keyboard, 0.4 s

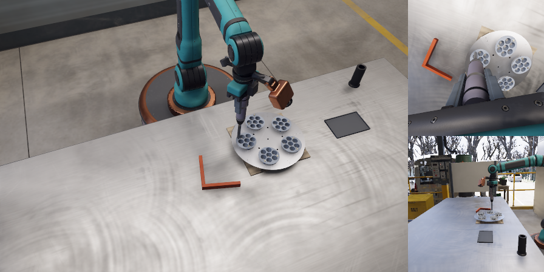R 123 834 795, 3 100 -2, 60 0 80, 32. Base. Camera 1046, 0 78 63, 100 0 0

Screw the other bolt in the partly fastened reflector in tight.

> d3 f1 w1 x32
